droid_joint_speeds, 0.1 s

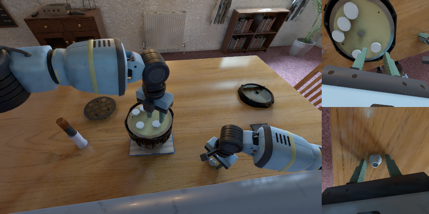R joints 53 57 -69 120 52 -81 -59, 334 -266 13, 0 0 -100, 87 49 0, 48. L joints 115 7 -102 88 97 -79 43, 453 -27 221, 0 0 -100, -59 -81 0, 42. Torso joints 472. Base. Camera 147 -10 628, 65 -8 -75, -12 -99 0

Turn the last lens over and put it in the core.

[-0.01, 0.01, 0.01, 0.01, 0.01, 0.02, -0.01, 0.92, 0.00, 0.00, 0.00, 0.00, 0.00, 0.00, 0.00, 0.62, 0.000, 0.000, 0.000, 0.00]
